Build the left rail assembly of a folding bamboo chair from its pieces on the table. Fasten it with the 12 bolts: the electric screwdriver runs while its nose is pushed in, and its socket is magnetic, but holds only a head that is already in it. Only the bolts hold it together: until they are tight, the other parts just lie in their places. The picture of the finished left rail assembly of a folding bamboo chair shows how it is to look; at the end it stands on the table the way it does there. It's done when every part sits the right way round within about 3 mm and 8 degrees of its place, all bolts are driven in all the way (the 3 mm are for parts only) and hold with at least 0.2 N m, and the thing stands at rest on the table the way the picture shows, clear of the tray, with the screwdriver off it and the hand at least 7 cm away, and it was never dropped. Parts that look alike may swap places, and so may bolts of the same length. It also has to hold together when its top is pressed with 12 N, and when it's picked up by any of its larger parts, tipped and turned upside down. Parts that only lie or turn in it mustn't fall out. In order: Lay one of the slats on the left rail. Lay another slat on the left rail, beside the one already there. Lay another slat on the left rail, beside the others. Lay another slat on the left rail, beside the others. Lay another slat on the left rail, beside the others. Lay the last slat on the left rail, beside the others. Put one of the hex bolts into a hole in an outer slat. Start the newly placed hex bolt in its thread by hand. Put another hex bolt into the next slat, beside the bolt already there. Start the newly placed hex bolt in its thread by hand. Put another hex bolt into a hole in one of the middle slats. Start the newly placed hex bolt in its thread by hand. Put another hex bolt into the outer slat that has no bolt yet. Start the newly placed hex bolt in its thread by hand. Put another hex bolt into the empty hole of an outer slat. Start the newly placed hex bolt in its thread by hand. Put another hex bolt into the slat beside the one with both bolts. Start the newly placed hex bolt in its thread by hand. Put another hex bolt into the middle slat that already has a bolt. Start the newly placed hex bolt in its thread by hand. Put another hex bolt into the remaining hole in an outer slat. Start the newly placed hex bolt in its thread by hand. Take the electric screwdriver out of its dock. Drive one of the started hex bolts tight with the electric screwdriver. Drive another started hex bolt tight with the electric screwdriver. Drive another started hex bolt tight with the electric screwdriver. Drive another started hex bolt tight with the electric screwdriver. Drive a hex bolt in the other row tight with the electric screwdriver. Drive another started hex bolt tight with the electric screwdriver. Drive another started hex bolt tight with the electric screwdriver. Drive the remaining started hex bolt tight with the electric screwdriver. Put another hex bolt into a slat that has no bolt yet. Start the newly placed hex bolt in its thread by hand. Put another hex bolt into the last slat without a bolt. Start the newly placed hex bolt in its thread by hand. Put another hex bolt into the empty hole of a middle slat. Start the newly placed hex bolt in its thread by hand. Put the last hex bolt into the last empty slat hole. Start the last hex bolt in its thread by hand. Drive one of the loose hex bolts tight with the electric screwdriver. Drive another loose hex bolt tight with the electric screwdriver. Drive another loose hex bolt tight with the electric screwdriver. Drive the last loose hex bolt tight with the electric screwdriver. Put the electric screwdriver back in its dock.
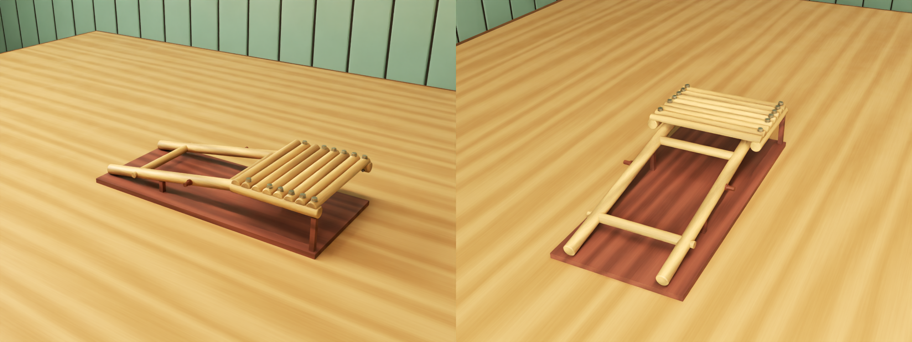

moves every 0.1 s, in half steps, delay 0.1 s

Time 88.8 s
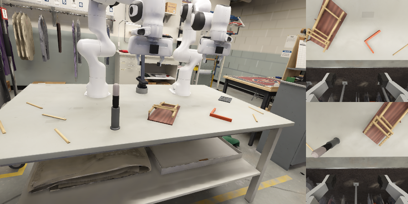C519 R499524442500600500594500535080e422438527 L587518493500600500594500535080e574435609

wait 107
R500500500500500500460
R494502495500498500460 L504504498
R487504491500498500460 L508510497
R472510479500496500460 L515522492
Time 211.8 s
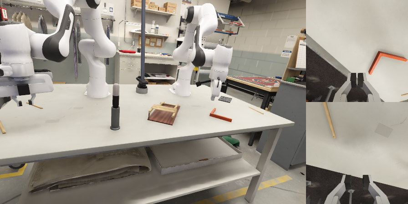C519 R380570401501600501574499567022e398452495 L594566472499600500529500596003e577446566

R429550486500490500500 L580480521
R439552487500490500500 L565484517
R459548490 L547490511
R474540495498496502500 L529492507
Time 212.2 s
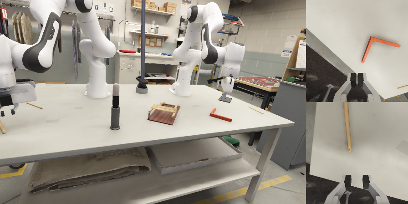C519 R364581398501600501568499573022e391460488 L610561477499600500529500596003e581444570

R488528497 L514496503
R494520497
R498508498
hold
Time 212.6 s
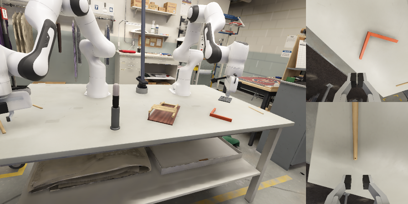C519 R361587397500600501567500574022e389464484 L614560478499600500529500596003e582444571

R502500500
hold
hold
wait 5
R500500500500500500496
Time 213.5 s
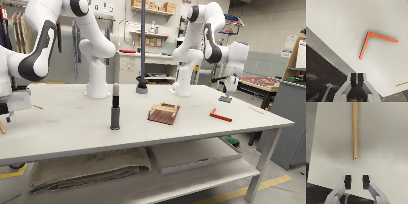C519 R361588397500600500567500574022e389464484 L614560478499600500529500596003e582444571

R498504500
R498512500
R496524500
R498534498
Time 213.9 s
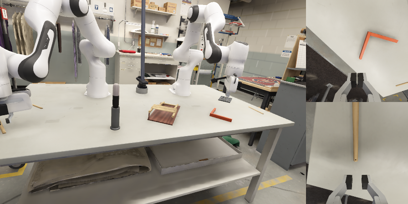C519 R360589397500600500567500574018e389465484 L614560478499600500529500596003e582444571

R498540498500502500500
R498538496
R498528496
R500520498
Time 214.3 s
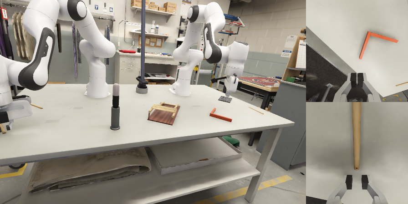C519 R360597396500600501568500574018e388470480 L614560478499600500529500596003e582444571

R500514502
R500508504
hold
hold
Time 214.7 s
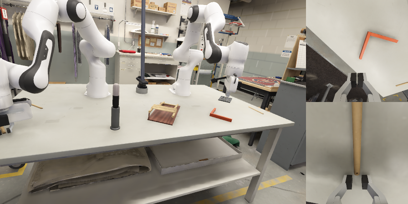C519 R360599397500600501568500574018e387472479 L614560478499600500529500596003e582444571

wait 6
R500502500
R498502500
hold
hold
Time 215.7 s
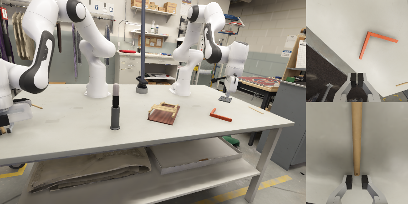C519 R360600397500600500568500574018e387472479 L614560478499600500529500596003e582444571

R500502502
hold
R498502500
R500502498
hold
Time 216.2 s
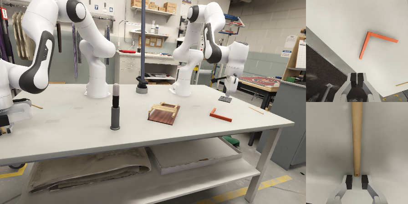C519 R359600397500600500568500574018e387472479 L614560478499600500529500596003e582444571

hold
hold
R500502500
hold
hold
R500502500
hold
R500504500
hold
R500500500
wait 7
R500500500500500500495
hold
R500500500500500500495
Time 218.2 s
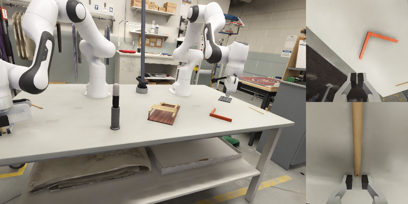C519 R360600397500600500568500574017e387472479 L614560478499600500529500596003e582444571

R500500500500500500495
R500500500500500500496
hold
hold
R500500500500500500497
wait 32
R500498500
R500496500
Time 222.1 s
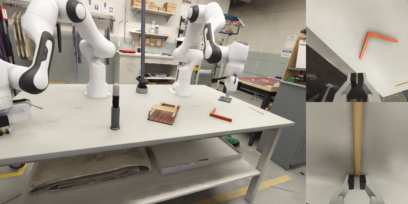C519 R360600397500600500568500574010e387472479 L614560478499600500529500596003e582444571

R500490500
R502484502
R504466502
R510450501
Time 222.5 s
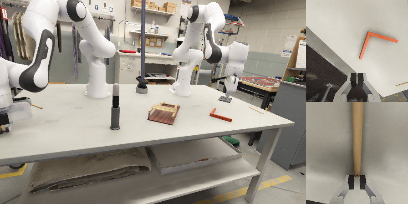C519 R360598397500600500568500574010e387471479 L614560478499600500529500596003e582444571

R514430502500498500500
R522420504
R525406507500498500500
R533398510
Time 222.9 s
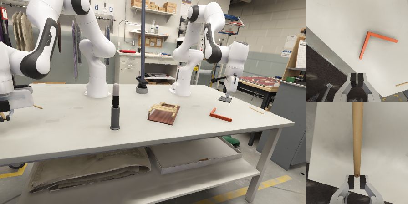C519 R363583398500600500567500574010e390463485 L614560478499600500529500596003e582444571

R533394512500498498500
R535394510502498498500
R531396509502498500500
R532396505
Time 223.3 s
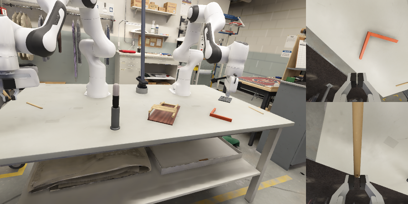C519 R369564400500600500566500575010e395451497 L614560478499600500529500596003e582444571

R527400507502498500500
R529402509502496498500
R535410514
R548422517500496500500
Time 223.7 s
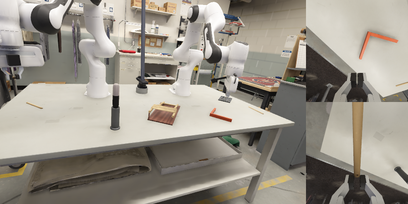C519 R376541402500600500564500577010e399444508 L614560478499600500529500596003e582444571

R566442521500494500500
R580458527502494500500
R589476530502494500500
R599490531500494500500
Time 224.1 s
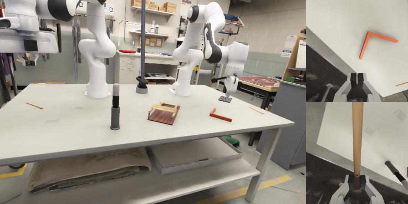C519 R390529407500600500562500579010e403439518 L614560478499600500529500596003e582444571

R603498531500492500500
R603500531500492500500
R603500529502492498500
R602498527502492498500
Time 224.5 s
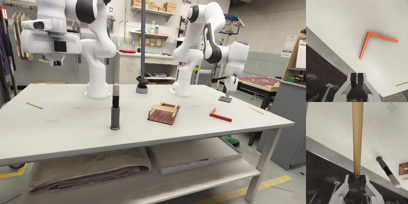C519 R412529414500600500558500582010e408437526 L614560478499600500529500596003e582444571

R603498529500492500500
R603498533500492500500
R603498533500492500500
R601498529500492498500
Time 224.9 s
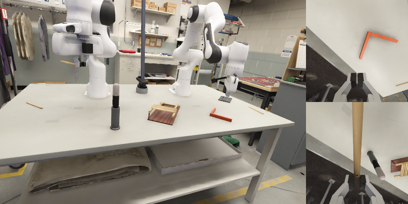C519 R433529421500600500553500585010e411436531 L614560478499600500529500596003e582444571

R605498529500492498500
R603500531502492500500
R605500535500492500500
R603500537500492498500
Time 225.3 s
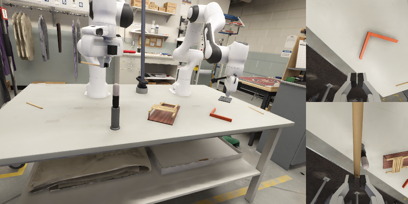C519 R455528428500600501548500588010e414436533 L614560478499600500529500596003e582444571

R603500535500492498500
R603500531500492500500
R603502529500492500500
R601502529500492498500
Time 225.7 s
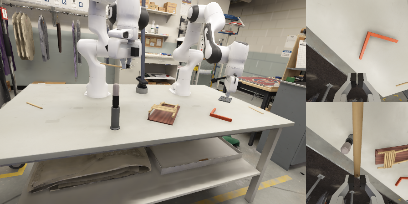C519 R476528435500600500543500590010e417437532 L614560478499600500529500596003e582444571

R599502529500492498500
R601502529500492500500
R604506527500492500500
R604510527500492498500
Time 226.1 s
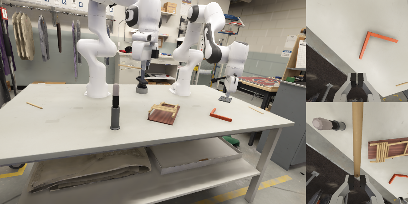C519 R497529442500600500538500592010e421438527 L614560478499600500529500596003e582444571

R596522526500494498500
R588536524500494500500
R576556522500494500500
R564568521500494498500e528528449
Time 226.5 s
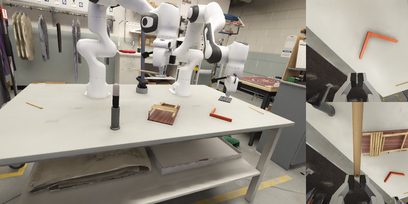C519 R517534447499600501534500594010e427442518 L614560478499600500529500596003e582444571

R556578522500496498500
R554584522500496498500
R554590522
R552596518498496498500
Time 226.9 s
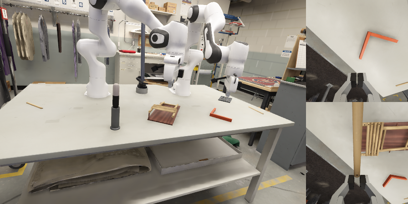C519 R529551452499600501531499595010e434449508 L614560478499600500529500596003e582444571

R546596517
R543590515500496500500
R533574510
R525558507
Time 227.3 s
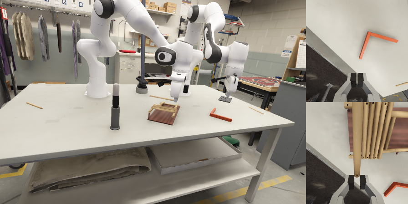C519 R538570456499600501529499596010e444459500 L614560478499600500529500596003e582444571

R516538504498498498500
R508524501
R504510498
hold
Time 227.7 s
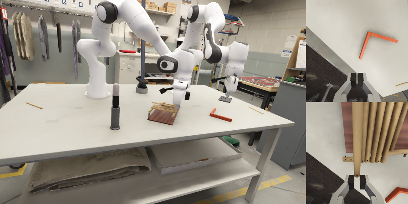C519 R541577457500600501528500596010e448465497 L614560478499600500529500596003e582444571

hold
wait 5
R500502500
R500508498
R500516498
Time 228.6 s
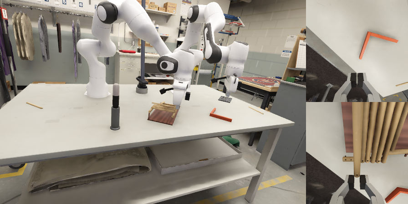C519 R541578456500600500528500596010e449465497 L614560478499600500529500596003e582444571

R502526498
R502526498
R500522498
R498514498
